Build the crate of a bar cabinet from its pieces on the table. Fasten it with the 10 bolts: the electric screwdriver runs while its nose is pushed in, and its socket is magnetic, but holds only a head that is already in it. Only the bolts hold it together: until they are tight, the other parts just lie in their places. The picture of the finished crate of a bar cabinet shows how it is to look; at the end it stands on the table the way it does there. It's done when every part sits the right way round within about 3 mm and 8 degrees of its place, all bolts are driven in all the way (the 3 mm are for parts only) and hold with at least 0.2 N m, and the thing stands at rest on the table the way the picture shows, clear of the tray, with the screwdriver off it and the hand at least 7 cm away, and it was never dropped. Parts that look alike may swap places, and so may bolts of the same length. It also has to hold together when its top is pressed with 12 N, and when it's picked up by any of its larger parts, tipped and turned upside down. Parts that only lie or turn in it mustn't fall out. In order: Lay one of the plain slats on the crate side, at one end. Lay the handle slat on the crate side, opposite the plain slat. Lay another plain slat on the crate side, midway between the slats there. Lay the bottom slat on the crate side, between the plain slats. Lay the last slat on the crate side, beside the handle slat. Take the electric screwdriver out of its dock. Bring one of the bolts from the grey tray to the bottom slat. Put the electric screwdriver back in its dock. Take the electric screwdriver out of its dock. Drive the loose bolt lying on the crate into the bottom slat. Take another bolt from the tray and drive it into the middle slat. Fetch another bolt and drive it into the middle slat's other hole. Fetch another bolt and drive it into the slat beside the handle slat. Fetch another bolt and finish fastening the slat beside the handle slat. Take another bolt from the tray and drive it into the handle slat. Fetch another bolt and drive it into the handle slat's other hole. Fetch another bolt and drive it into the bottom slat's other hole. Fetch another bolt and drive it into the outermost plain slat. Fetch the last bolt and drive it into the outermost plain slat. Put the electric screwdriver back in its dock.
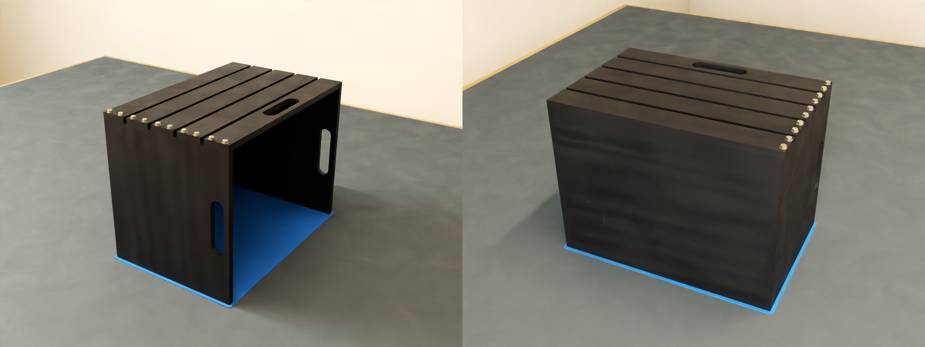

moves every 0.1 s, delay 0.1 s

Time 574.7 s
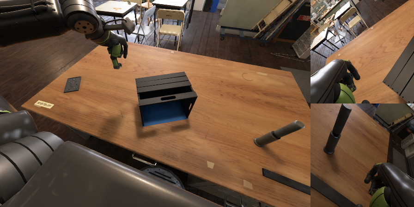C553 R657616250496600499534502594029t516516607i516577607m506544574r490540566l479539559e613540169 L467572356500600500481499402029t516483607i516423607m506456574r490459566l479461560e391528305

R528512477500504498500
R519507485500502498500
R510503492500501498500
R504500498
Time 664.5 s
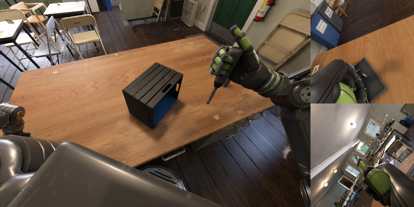C553 R534541313407480470472490595000t566595580i522545581m505540576r489538573l471549576e613598246 L340649299505600506566492575000t517460607i519447608m507457574r490459566l479461559e373563250

R463495504500490500500
R476503503500494500500 Lt500497499i500503499m500500497r500500497l501500497
R488508501500497499500 Lt500497499m500500497r500500497
R496509499 Lm500500497l500499498
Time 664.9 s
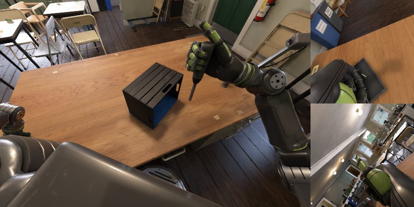C553 R521540314411480458459490591000t566595580i522545581m505540576r489538573l471549576e605598259 L340649299505600506566492575000t518461606i519448607m507457571r490459563l479461557e373563250

R500506499 Lr500499498
Lm500500498l500499499
R501500500501500500500 Lr500499499
Re501499501 Ll500500499
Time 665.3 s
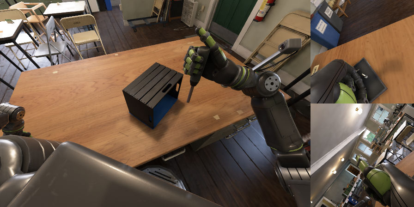C553 R520543314411481458459490591000t566595580i522545581m505540576r489538573l471549576e604599259 L340649299505600506566492575000t518461606i519448607m507456568r490459561l479460555e373563250

L501499500
L501497500
L500493500
L500488499
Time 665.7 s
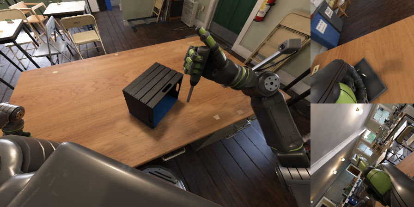C553 R520542314411481458459490591000t566595580i522545581m505540576r489538573l471549576e604599259 L341648299505600506566492575000t518461606i519448608m507456567r490458560l479460554e373562250

L501486499
L501488500
L501491501
L500495500
